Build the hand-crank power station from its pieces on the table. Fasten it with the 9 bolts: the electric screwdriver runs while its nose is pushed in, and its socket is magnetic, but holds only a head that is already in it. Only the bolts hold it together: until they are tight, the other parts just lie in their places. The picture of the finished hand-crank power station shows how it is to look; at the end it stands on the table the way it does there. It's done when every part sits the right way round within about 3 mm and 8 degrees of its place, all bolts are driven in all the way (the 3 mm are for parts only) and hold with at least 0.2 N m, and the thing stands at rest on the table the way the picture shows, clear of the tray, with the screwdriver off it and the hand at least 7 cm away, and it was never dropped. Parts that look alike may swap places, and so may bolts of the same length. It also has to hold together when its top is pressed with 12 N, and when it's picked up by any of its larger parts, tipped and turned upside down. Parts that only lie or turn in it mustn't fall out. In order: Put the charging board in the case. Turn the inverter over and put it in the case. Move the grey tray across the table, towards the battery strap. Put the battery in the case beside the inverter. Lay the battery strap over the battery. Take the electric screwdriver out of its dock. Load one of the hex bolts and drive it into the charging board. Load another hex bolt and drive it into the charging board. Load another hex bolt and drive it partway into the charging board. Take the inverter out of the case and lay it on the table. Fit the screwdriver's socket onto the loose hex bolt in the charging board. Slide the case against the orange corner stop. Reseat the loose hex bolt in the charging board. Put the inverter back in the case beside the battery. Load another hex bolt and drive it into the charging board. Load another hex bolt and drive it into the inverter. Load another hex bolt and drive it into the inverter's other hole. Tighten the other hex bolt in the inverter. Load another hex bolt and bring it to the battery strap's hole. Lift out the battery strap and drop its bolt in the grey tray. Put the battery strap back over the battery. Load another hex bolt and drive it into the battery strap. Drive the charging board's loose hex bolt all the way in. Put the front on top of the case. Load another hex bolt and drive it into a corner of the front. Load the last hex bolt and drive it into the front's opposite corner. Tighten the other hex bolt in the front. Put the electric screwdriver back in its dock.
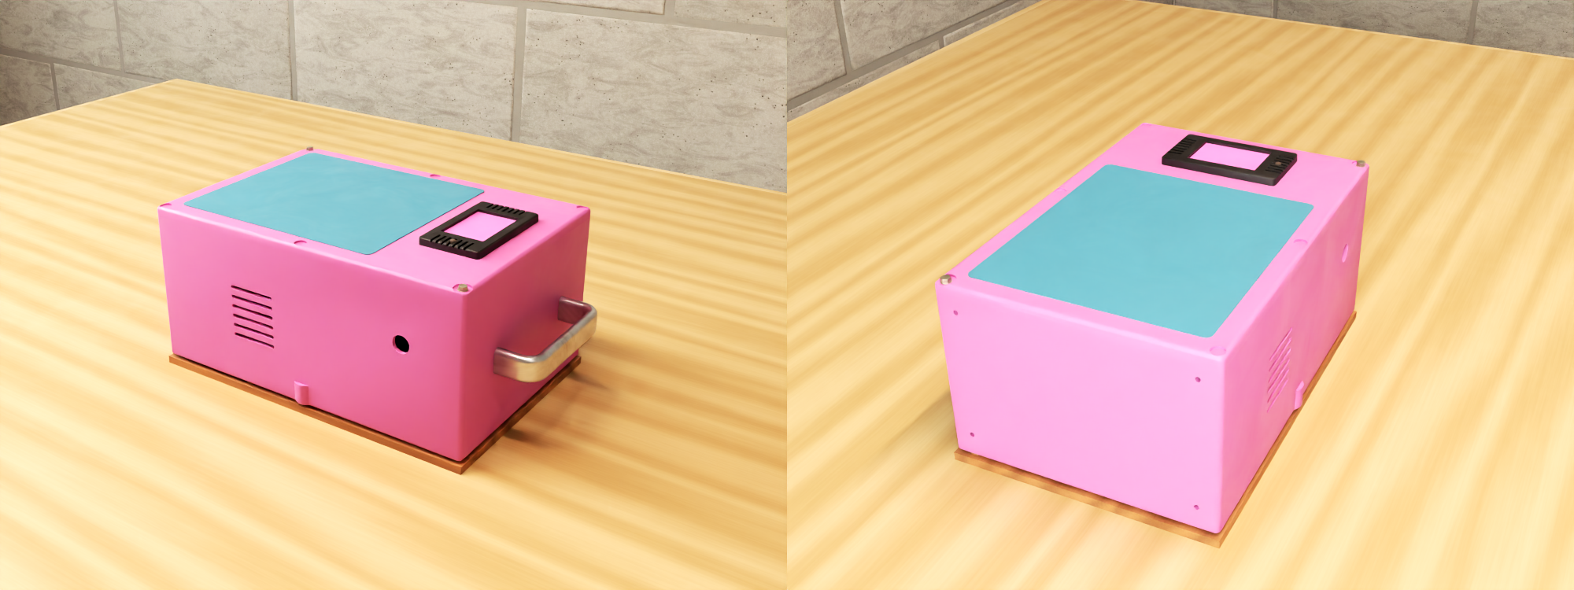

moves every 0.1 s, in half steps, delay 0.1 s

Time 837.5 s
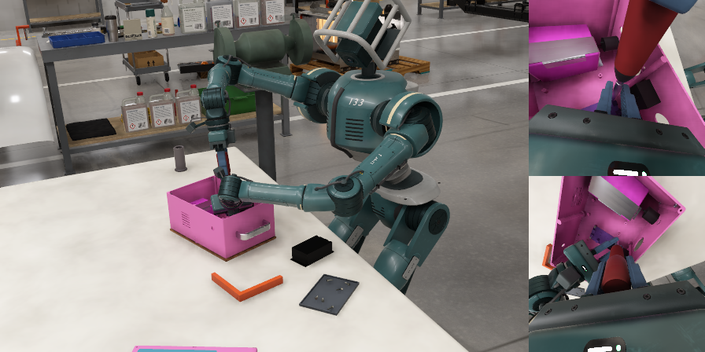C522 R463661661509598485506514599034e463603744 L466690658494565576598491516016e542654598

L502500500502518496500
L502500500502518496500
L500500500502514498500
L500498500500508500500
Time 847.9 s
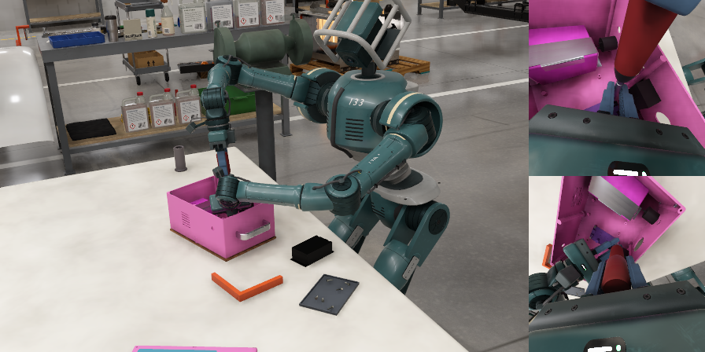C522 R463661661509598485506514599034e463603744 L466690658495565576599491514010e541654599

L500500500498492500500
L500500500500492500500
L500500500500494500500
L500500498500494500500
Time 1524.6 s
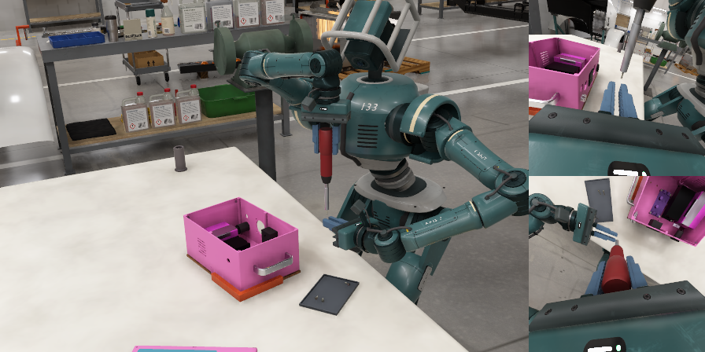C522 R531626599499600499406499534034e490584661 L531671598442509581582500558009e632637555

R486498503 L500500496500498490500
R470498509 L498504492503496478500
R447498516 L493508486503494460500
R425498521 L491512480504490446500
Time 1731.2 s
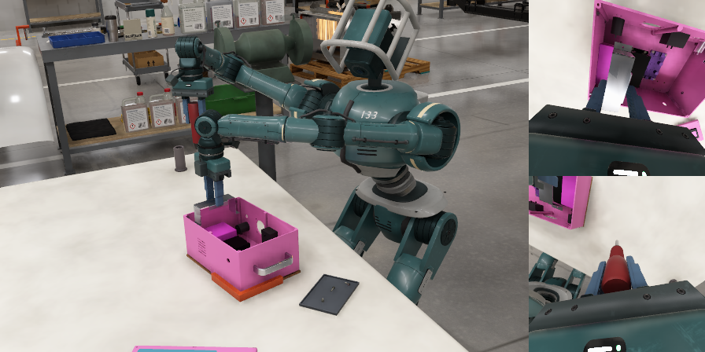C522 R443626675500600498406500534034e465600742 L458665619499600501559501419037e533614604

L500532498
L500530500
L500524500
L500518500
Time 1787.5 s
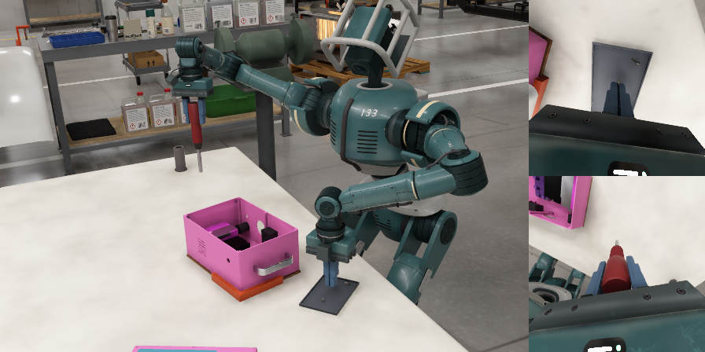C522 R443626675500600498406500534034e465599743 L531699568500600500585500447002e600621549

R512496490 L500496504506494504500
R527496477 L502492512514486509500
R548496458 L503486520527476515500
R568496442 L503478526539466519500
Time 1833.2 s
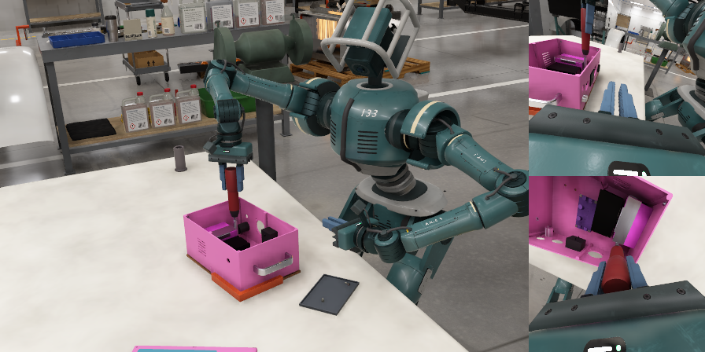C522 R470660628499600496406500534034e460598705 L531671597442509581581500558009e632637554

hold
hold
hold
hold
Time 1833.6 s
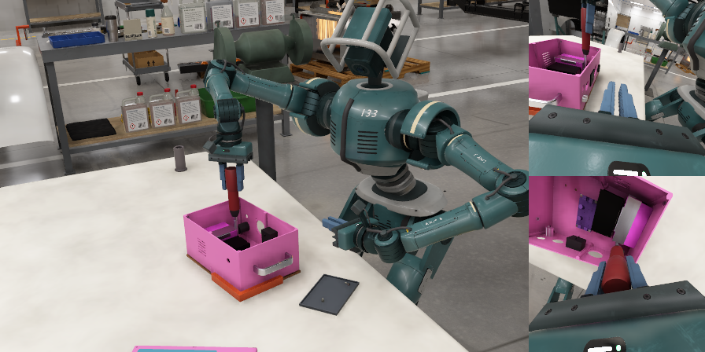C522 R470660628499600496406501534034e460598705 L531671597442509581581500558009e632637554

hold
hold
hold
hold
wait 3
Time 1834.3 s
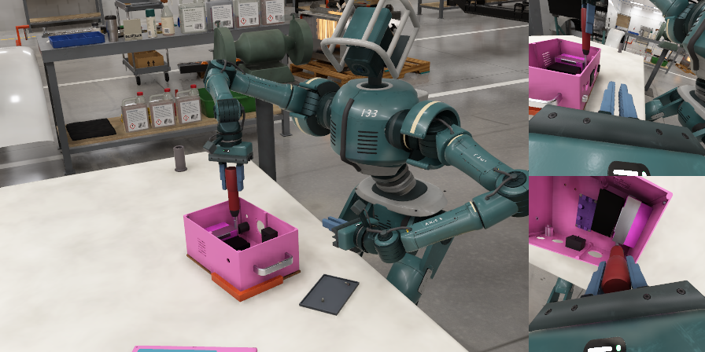C522 R470660629499600497406500534034e460598705 L531671597442509581581500558009e632637554

hold
hold
hold
hold
hold
hold
hold
hold
hold
R500502500
hold
R500498500
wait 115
R502498500
R504498502
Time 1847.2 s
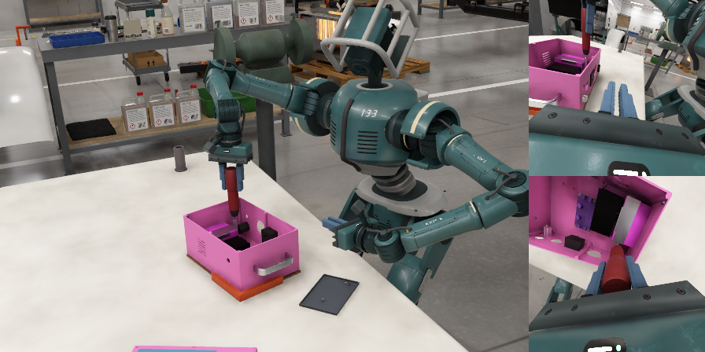C522 R470660629499600497406500534034e460598705 L531671597442509581581500558009e632637554

R504498502498500502500
R504498502
R504498502
R504496502500498502500
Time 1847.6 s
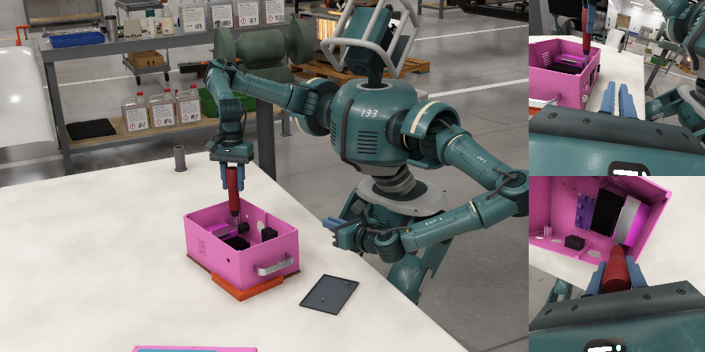C522 R471660629498600496406499534034e460598705 L531671597442509581581500558009e632637554

hold
R502496502500500500500
R502498502
R502498502500500500500
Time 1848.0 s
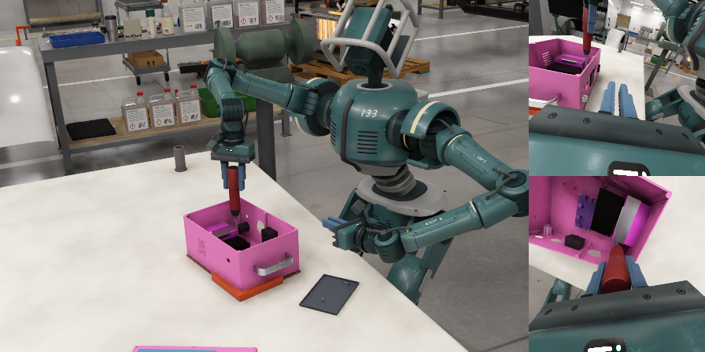C522 R471660629497600496406498534034e460597706 L531671597442509581581500558009e632637554

hold
hold
hold
hold
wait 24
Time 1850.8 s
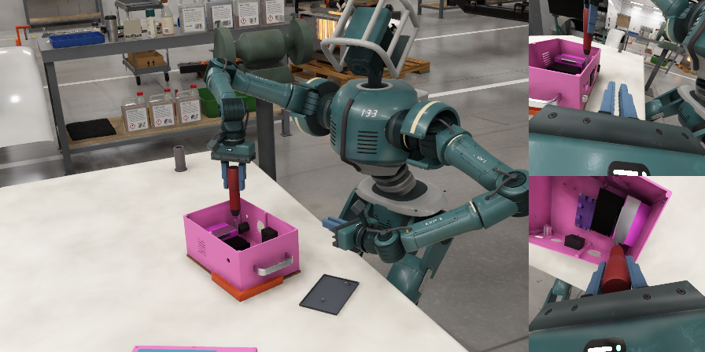C522 R471660629496600496406498534034e460597706 L531671597442509581581500558009e632637554

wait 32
R504498502
hold
hold
hold
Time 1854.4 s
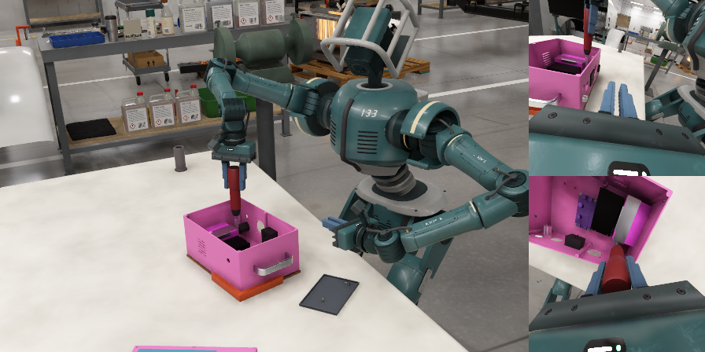C522 R472660629496600495406498534034e460597706 L531671597442509581581500558009e632637554

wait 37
R502498500
R504498500
hold
hold
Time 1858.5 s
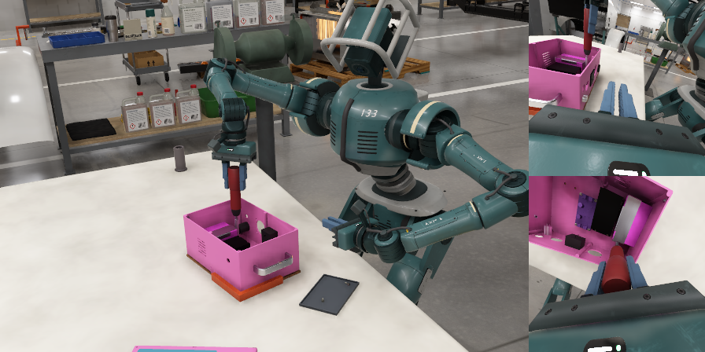C522 R472660629496600495406498534034e460597706 L531671597442509581581500558009e632637554

hold
hold
hold
hold
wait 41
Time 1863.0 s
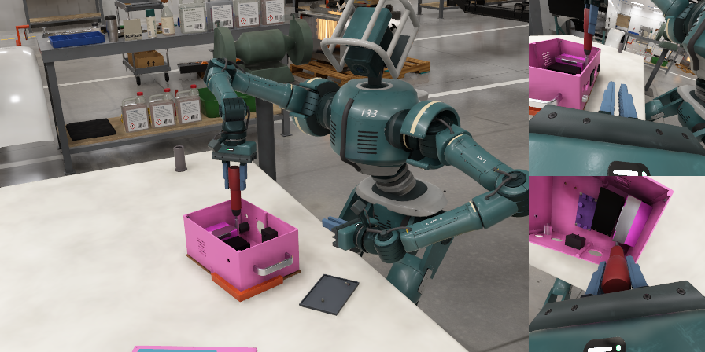C522 R472660629496600495406498534034e460597706 L531671597442509581581500558009e632637554

hold
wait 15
R498498500
R496498500
hold
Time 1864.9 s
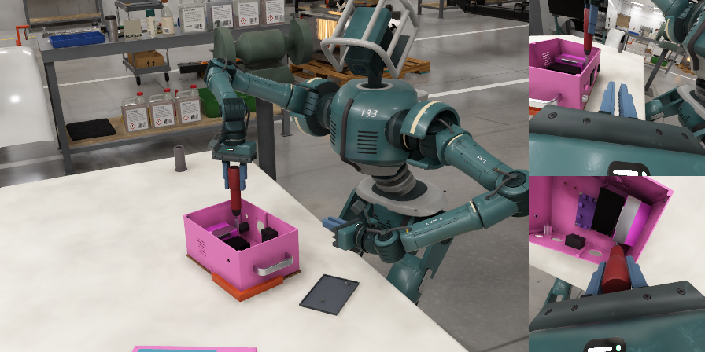C522 R472660629496600496406498534034e460597706 L531671597442509581581500558009e632637554

hold
hold
hold
hold
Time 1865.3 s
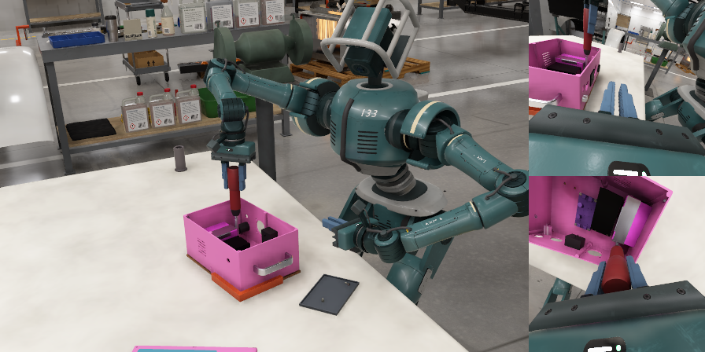C522 R471660629497600496406498534034e460597706 L531671597442509581581500558009e632637554

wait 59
R500500500
hold
R500502500
R500502500
R500498500
hold
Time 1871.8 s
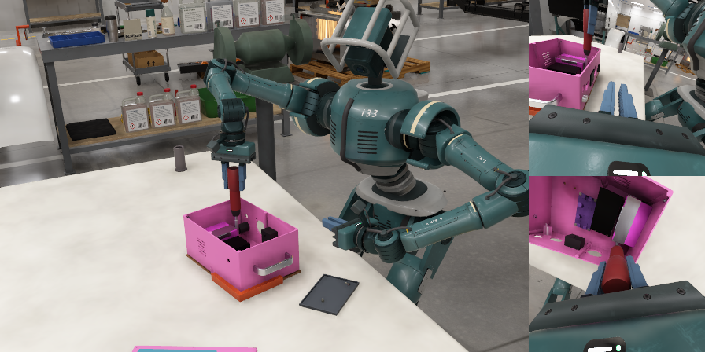C522 R471660629497600496406498534034e460598706 L531671597442509581581500558009e632637554

hold
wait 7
R500502500498500502500
R500504500
R500508500
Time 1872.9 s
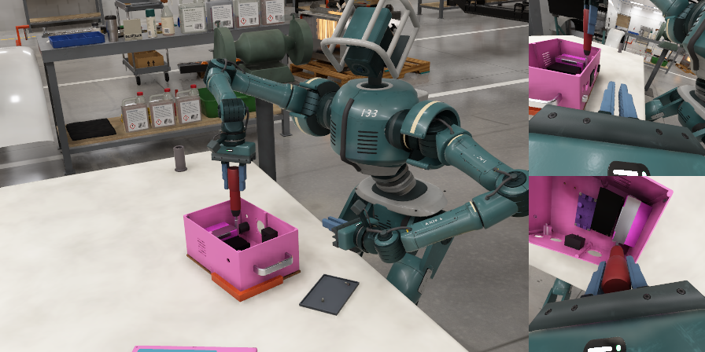C522 R472660629496600496406498534034e460598706 L531671598442509581581500558009e632637554

hold
R498508498
hold
hold
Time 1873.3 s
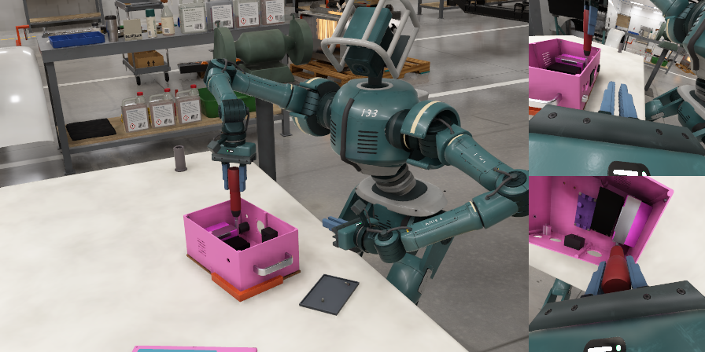C522 R472661629496600496406498534034e460598706 L531671598442509581581500558009e632637554

R498506500
hold
R498504500
R498500500
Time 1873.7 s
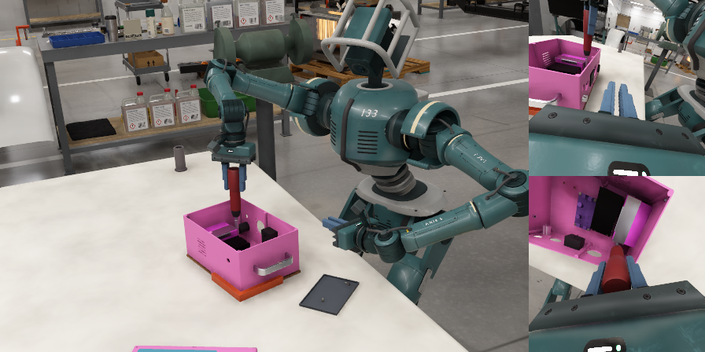C522 R472661629496600496406498534034e460598706 L531671598442509581581500558009e632637554

R498496500
hold
hold
hold
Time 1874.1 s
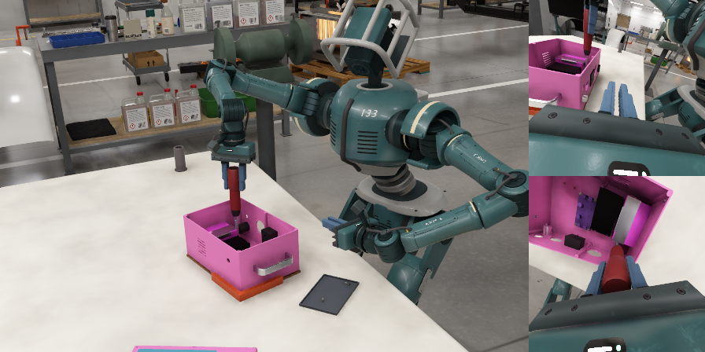C522 R471660629497600495406498534034e460598706 L531671597442509581581500558009e632637554

hold
hold
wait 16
R500500500
R500502500
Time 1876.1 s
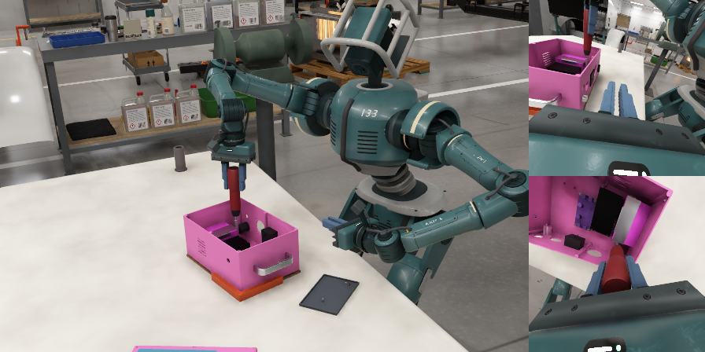C522 R471660629497600495406498534034e460598706 L531671597442509581581500558009e632637554

hold
R498504500
R498506500
R500498500
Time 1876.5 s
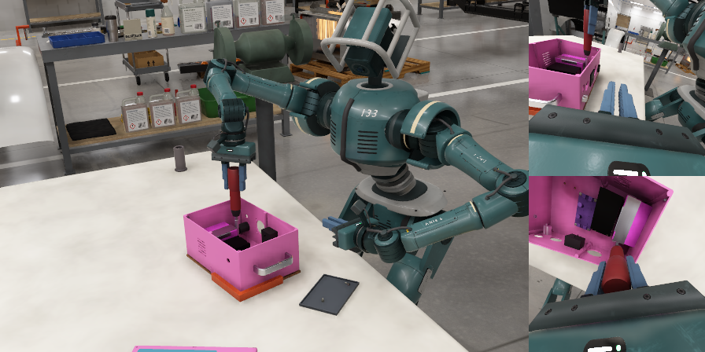C522 R471661630497600495406498534034e460598706 L531671597442509581581500558009e632637554

hold
hold
R500498500500500500500
hold
hold
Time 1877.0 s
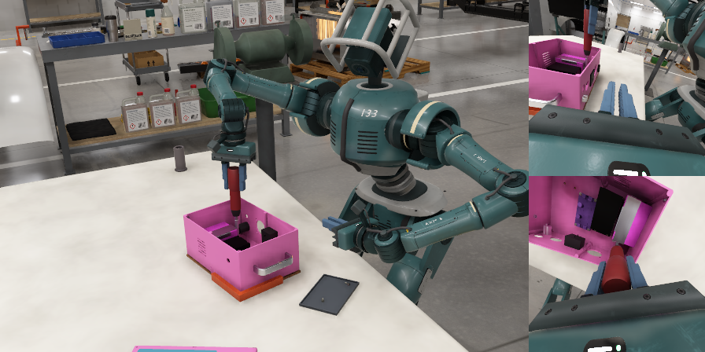C522 R471660630496600495406498534034e460598706 L531671597442509581581500558009e632637554

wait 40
R500502500
R500506500
R500508500
R498510500
hold
hold
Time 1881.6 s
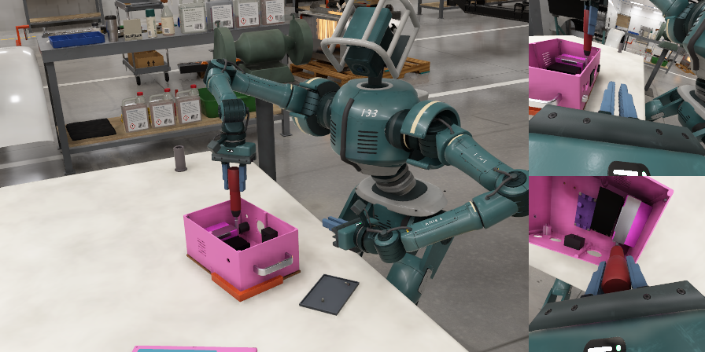C522 R472661630496600495406498534034e460598706 L531671598442509581581500558009e632637554

hold
hold
R500508500
hold
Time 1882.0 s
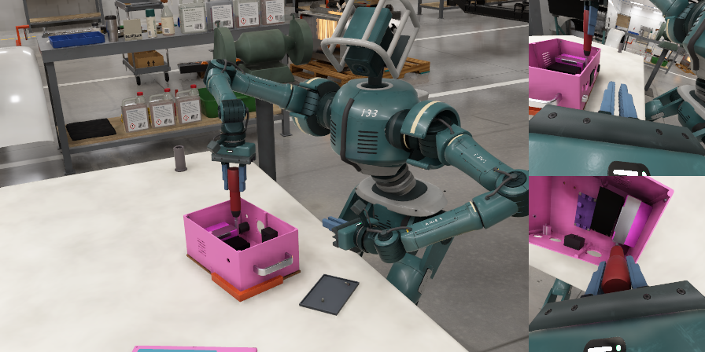C522 R471661630497600495406498534034e460598706 L531671598442509581581500558009e632637554

hold
hold
hold
hold
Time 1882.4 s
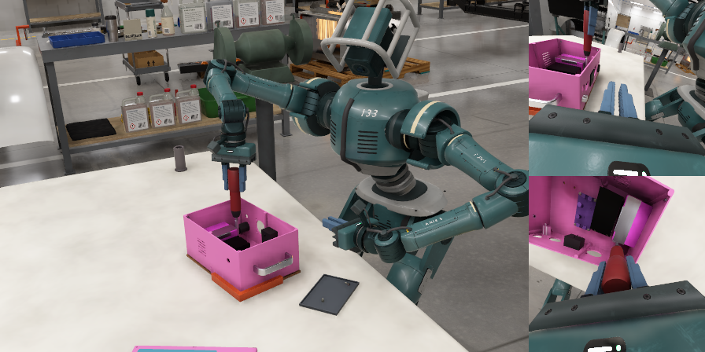C522 R472661629496600495406498534034e460598706 L531671598442509581581500558009e632637554

hold
R500508500
hold
hold
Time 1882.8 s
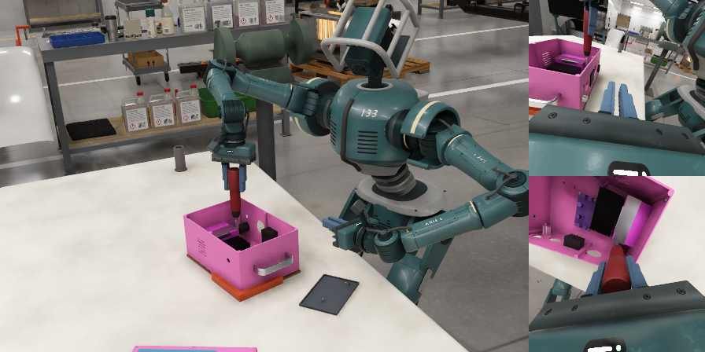C522 R472661629496600495406498534034e460598706 L531671598442509581581500558009e632637554

R498508500
hold
hold
R500508500
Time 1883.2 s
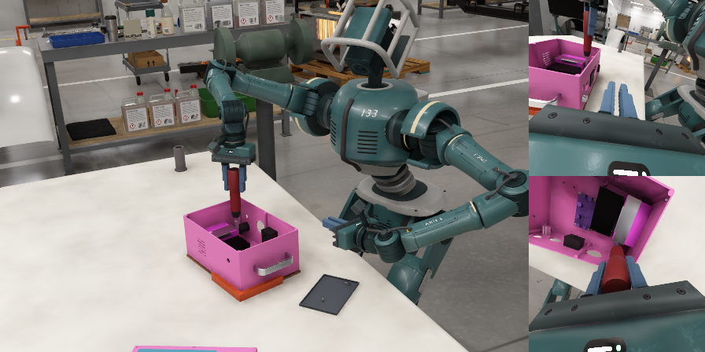C522 R471661629497600495406498534034e460598706 L531671598442509581581500558009e632637554

hold
hold
hold
hold
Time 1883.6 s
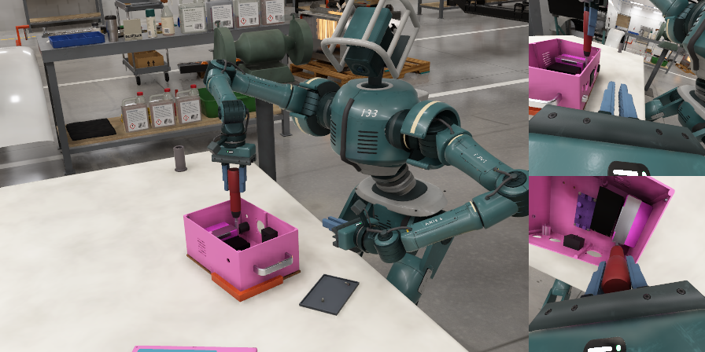C522 R471662629496600495406498534034e460598706 L531671598442509581581500558009e632637554

hold
hold
Re468602497
hold
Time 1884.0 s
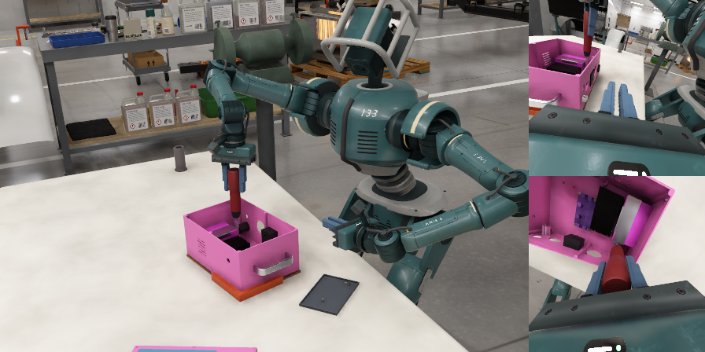C522 R471662629496600495406498534034e460598706 L531671598442509581581500558009e632637554

R496510502
hold
hold
hold
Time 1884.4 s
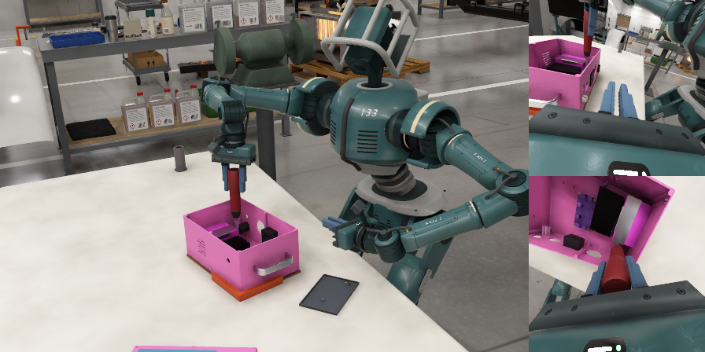C522 R472662630496600495406498534034e456611706 L531671598442509581581500558009e632637554

hold
hold
hold
R500508500
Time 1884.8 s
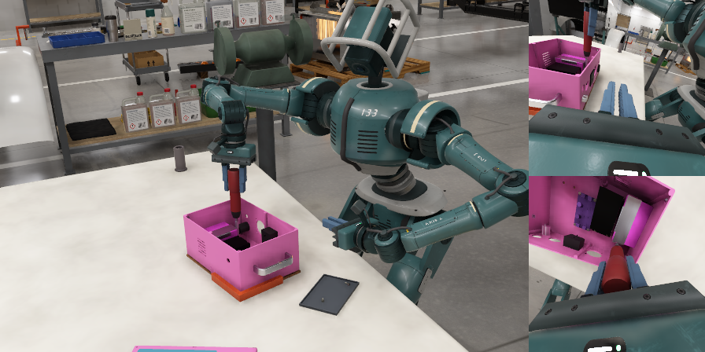C522 R472662629496600495406498534034e456611706 L531671598442509581581500558009e632637554

hold
hold
R498508500
hold
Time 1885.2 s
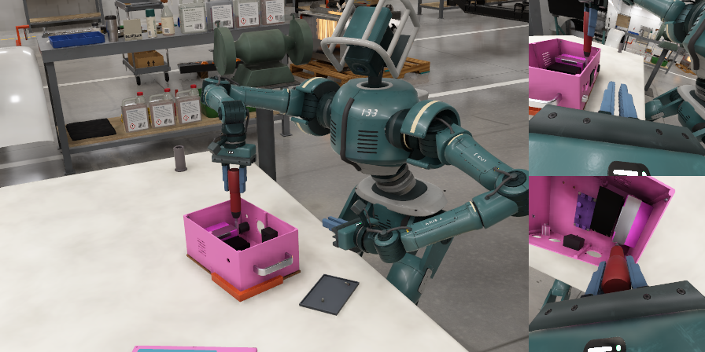C522 R472662629496600495406498534034e456611706 L531671598442509581581500558009e632637554

hold
R500508500
hold
hold
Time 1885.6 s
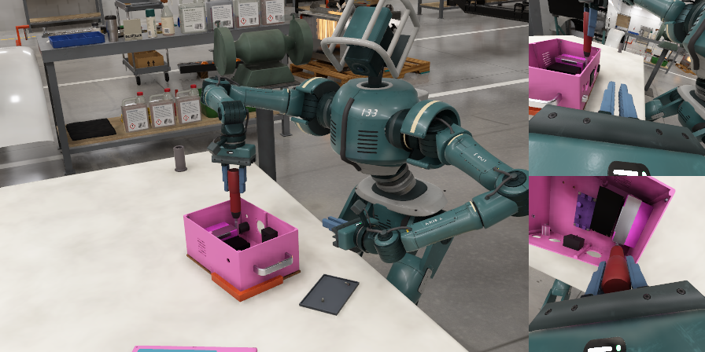C522 R471662629496600495406498534034e456611706 L531671598442509581581500558009e632637554

hold
R500510500
hold
R498508502
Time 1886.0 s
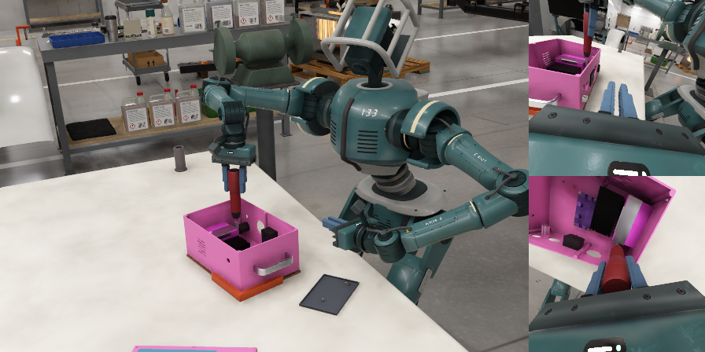C522 R472662629496600495406498533034e456611705 L531671598442509581581500558009e632637554

hold
hold
R500508500
hold
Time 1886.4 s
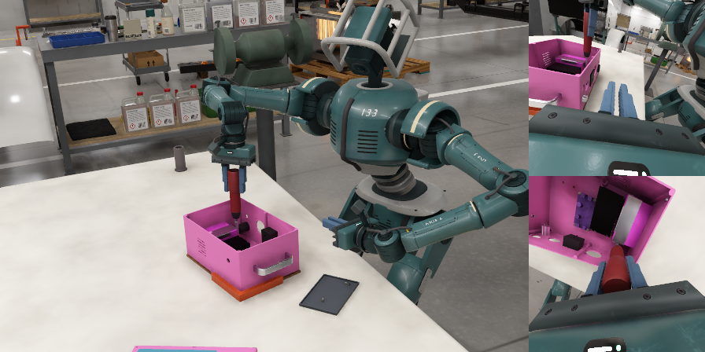C522 R471662630497600495406498534034e456611706 L531671598442509581581500558009e632637554

hold
hold
hold
R500510500
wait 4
Re490578490
hold
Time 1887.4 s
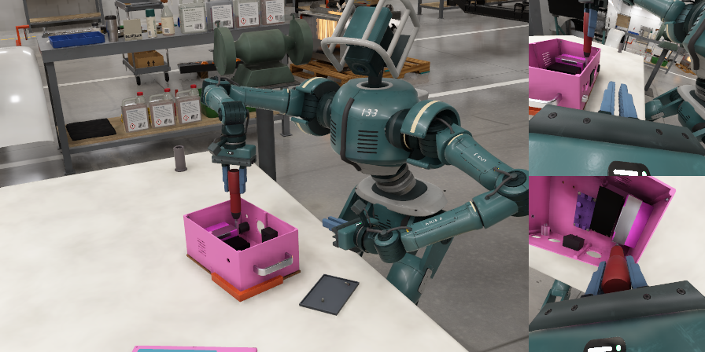C522 R472662629496600495406498534034e456611706 L531671598442509581581500558009e632637554

R496508502
R498498502
R500496500
R500498500
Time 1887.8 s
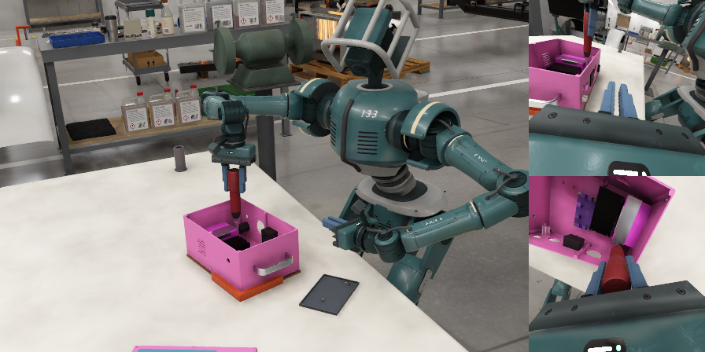C522 R471662630496600495406498534034e455620704 L531671598442509581581500558009e632637554

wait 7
R500502500
R500504500
R500506500
hold
R500506500
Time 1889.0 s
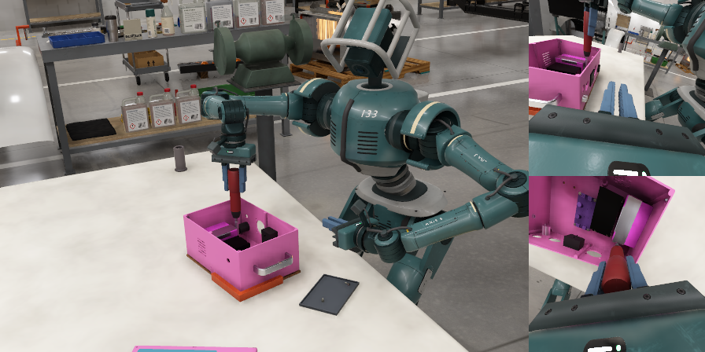C522 R471662629496600495406498534034e455620704 L531671597442509581581500558009e632637554

hold
R500508500
hold
hold
hold
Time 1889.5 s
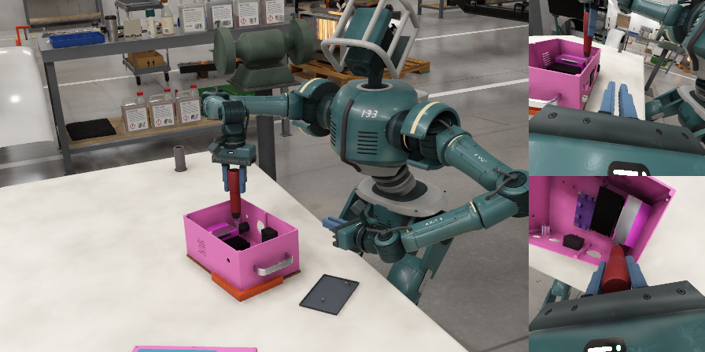C522 R472662629496600495406498533034e455620704 L531671598442509581581500558009e632637554

hold
hold
R500508502
hold
R498508500500500500500
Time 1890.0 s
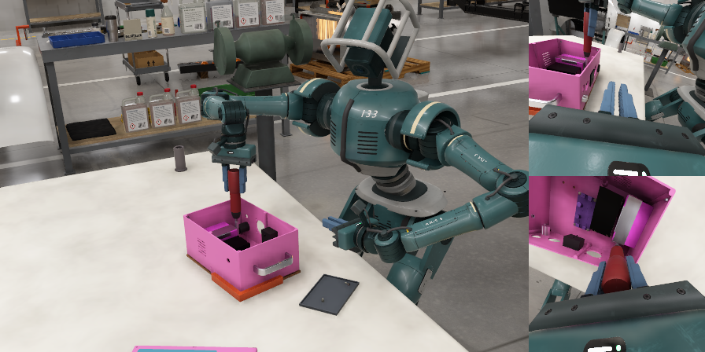C522 R472662630496600495406498534034e455620704 L531671598442509581581500558009e632637554

R498506500
hold
R500506500
hold
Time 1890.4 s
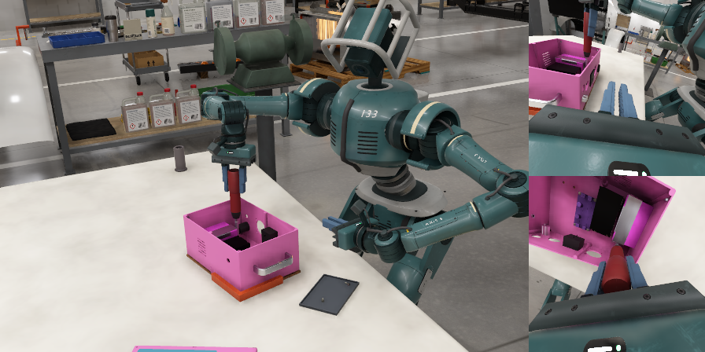C522 R471662630496600495406498533034e455620704 L531671598442509581581500558009e632637554

Re498532494
hold
hold
hold
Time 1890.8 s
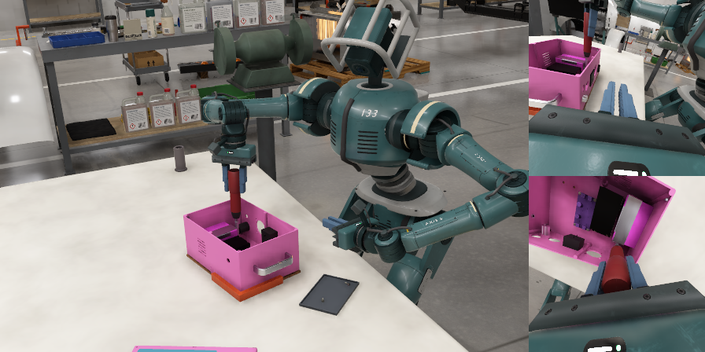C522 R472662630496600495406498533034e454624704 L531671597442509581581500558009e632637554

R500508500
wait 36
R500506500
R500502500
R500496502
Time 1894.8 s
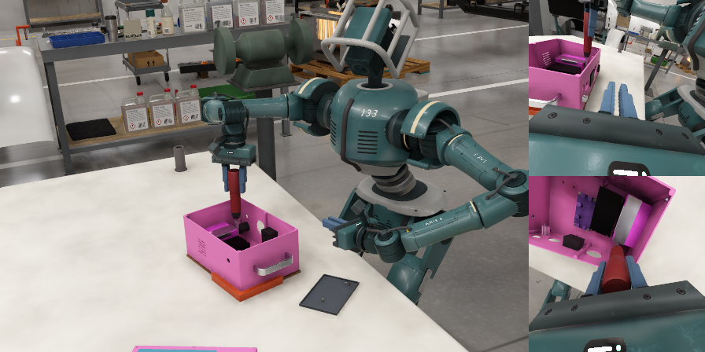C522 R472662630496600495406498534034e454624704 L531671598442509581581500558009e632637554

R500488502
R500480502
R506466496500500500500
R515462487498500498500e504468488
